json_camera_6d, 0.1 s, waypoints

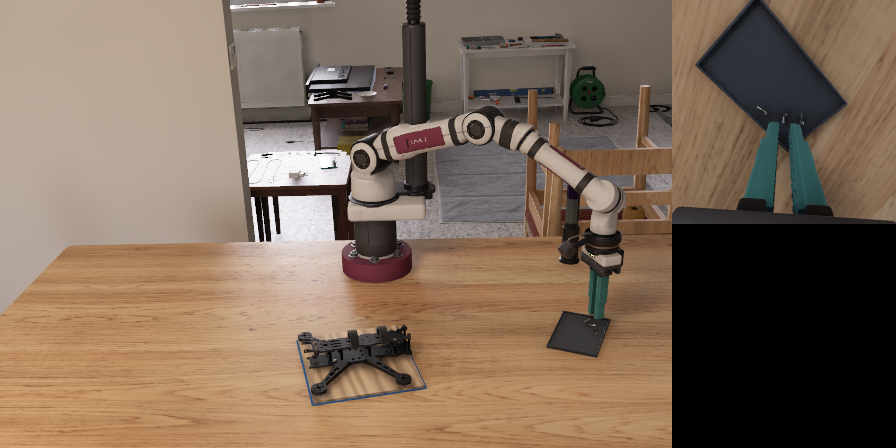R 526 175 1561, 5 92 39, -25 -36 90, 10. Camera 830, -6 -92 -38
{"arm": {"position": [0.526, 0.175, 1.561], "rotation": [-0.967, 0.144, -0.211, -0.250, -0.362, 0.898], "gripper": 0.010}}

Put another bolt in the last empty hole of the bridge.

{"arm": {"position": [0.513, 0.189, 1.562], "rotation": [-0.968, 0.142, -0.207, -0.245, -0.362, 0.899], "gripper": 0.010}}
